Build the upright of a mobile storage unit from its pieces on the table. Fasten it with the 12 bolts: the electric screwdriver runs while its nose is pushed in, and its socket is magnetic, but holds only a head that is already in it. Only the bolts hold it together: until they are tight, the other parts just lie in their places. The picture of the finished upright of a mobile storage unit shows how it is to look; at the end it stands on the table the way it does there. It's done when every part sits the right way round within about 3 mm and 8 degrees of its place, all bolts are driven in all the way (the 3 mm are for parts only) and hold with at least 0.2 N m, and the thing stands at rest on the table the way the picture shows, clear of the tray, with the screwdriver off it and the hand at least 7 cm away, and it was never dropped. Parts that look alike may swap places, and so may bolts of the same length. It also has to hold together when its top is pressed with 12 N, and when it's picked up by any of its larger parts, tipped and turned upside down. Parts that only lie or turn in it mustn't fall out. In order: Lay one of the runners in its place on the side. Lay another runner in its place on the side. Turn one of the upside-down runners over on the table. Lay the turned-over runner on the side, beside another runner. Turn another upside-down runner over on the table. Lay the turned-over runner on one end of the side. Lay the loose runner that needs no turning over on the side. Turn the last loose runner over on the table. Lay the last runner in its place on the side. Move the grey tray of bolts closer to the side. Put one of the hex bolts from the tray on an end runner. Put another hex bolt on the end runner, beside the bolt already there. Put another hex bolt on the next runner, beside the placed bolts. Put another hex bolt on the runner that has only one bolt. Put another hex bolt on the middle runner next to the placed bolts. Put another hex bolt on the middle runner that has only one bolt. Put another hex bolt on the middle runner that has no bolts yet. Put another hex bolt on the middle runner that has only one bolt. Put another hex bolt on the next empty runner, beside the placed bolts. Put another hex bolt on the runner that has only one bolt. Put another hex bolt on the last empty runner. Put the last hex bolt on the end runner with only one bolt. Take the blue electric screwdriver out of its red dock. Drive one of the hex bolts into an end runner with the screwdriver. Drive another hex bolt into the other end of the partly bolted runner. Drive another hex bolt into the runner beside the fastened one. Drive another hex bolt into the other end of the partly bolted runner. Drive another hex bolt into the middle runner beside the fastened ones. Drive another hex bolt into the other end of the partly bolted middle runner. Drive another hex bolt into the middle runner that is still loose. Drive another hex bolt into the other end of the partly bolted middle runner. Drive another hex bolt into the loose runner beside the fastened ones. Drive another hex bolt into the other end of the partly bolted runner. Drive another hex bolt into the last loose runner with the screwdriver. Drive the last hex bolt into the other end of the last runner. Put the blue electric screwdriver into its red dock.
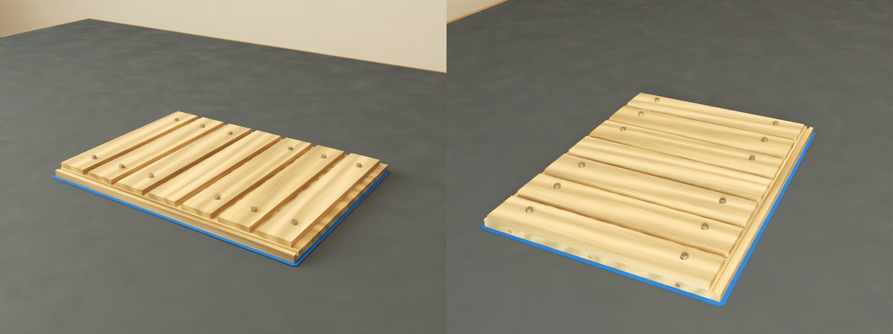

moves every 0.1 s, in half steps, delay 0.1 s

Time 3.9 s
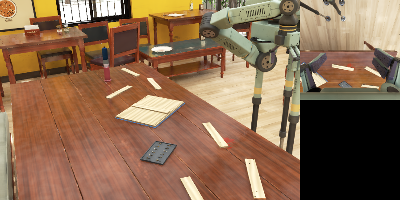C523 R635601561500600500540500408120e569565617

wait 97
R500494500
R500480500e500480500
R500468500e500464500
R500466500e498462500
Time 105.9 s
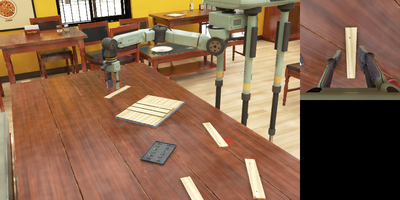C523 R441658681500600500416500555046e512596737

R512536526
R509532521500498500500
R505524513
R504518507
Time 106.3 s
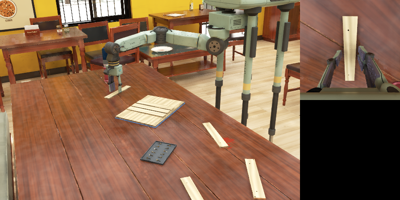C523 R443665686500600500416500554046e513599742

R504512501
R502506498
R500502500
R500502500
hold
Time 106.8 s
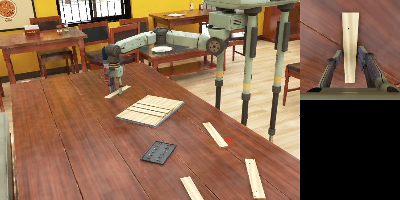C523 R443666686500600500416500554046e513599743

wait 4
R500498500
R500498500500500500481
hold
R500498500
hold
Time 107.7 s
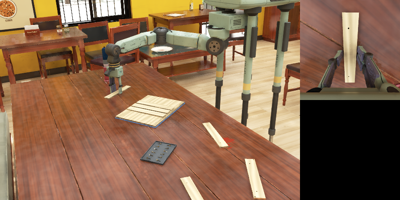C523 R443666686500600500416500554037e513599743

hold
hold
hold
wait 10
R500492500
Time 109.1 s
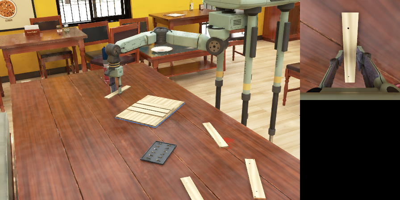C523 R443666686500600500416500554035e513599743

R500484500
R503472495500498500500
R506462488500496500500
R511460475500488500500
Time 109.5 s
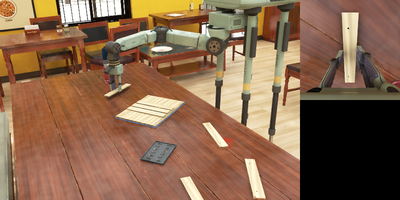C523 R444660685500600500415500553035e514596742

R519464457500480498500
R529476436500472498500
R535486420500466498500
R537494412499462496500
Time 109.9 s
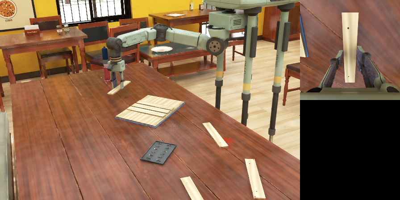C523 R450655671501600500406501534035e512594737

R537496410499460496500
R539498409500460498500
R539498409500460498500
R539498409499460496500
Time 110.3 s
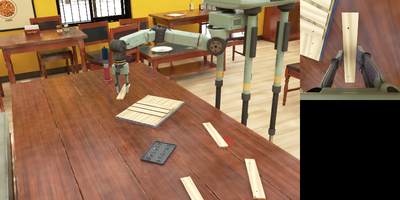C523 R458654651503600500400503504035e509594725

R539498409499460496500
R539500411500460498500
R540500407500458498500
R538500407500458498500
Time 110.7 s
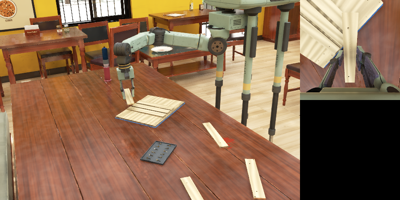C523 R467654631505600502404505473035e506595710

R539502411500460498500
R541502409500460498500
R540502407502460498500
R538500407502460498500
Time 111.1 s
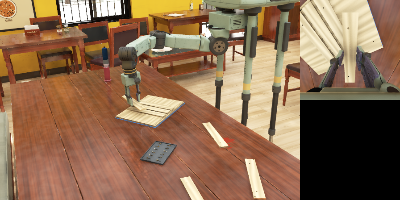C523 R474654613506600504415507448035e507596696

R538496407500460500500
R537498412500460500500
R536502414502462500500
R531504429502470500500
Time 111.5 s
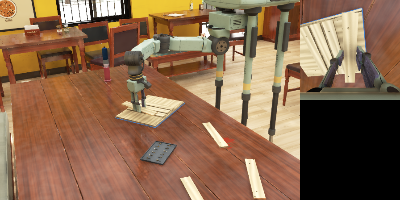C523 R483654591506600507437510423035e514597671

R526504443500476500500
R515506466498484500500
R507508484500492500500
R501506494
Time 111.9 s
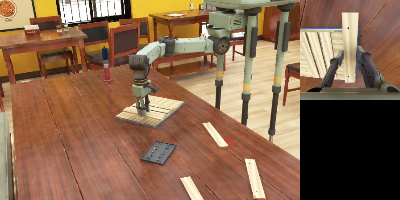C523 R487655583505599509448510415035e518598661

hold
hold
hold
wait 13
R500500502
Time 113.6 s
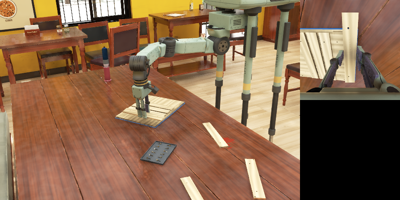C523 R487656582505599509448510415035e518599661

R498502509
R496506517
R494508526
R493512532
